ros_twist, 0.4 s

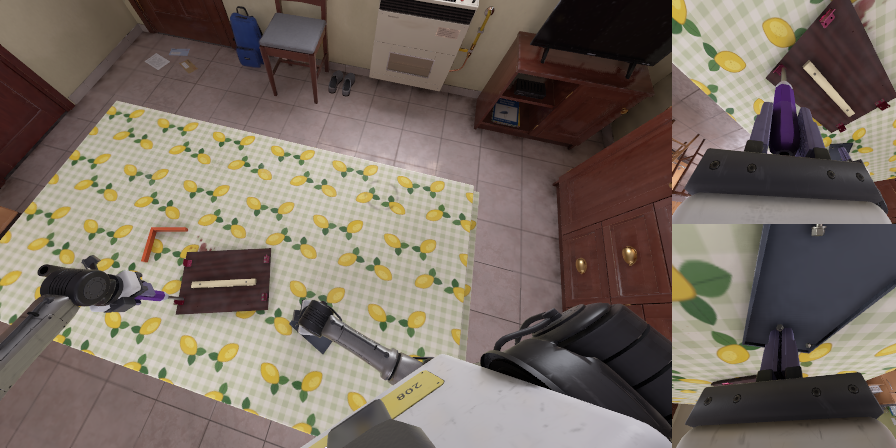R 262 63 20, 17 24 -96, -82 57 0, 2. L 512 406 203, 1 0 -100, 12 -99 0, 29. Base. Camera 209 -26 875, 32 -17 -93, -48 -88 0

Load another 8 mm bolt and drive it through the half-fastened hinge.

right_twist: {linear: {x: 0.000, y: 0.000, z: 0.000}, angular: {x: 0.00, y: 0.00, z: 0.00}}
right_gripper: {position: 0.000}
left_twist: {linear: {x: 0.000, y: 0.000, z: -0.002}, angular: {x: 0.00, y: 0.00, z: 0.00}}
left_gripper: {position: 0.000}
cmd_vel: {linear: {x: 0.000, y: 0.000}, angular: {z: 0.000}}
